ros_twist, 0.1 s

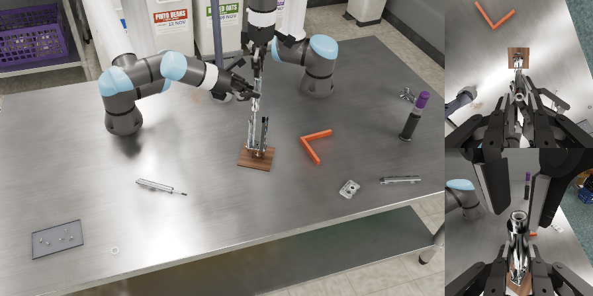R 379 -1 305, 0 86 -50, 100 0 0, 23. L 378 14 389, 0 0 -100, 86 -51 0, 28. Camera 1279 -348 1043, -67 19 -72, 27 96 -1

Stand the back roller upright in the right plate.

right_twist: {linear: {x: 0.000, y: 0.000, z: 0.000}, angular: {x: 0.00, y: 0.00, z: 0.00}}
right_gripper: {position: 0.000}
left_twist: {linear: {x: 0.000, y: 0.005, z: -0.024}, angular: {x: 0.00, y: 0.00, z: 0.00}}
left_gripper: {position: 0.028}
